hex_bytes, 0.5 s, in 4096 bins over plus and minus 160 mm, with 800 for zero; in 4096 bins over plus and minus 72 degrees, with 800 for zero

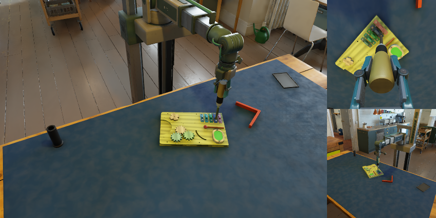R 249 664 837, 0 100 0, 72 0 -69, 34. Base. Camera 872, 0 67 74, 100 0 0

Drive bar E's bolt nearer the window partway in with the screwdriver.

81B80987B805805800BEC800800800
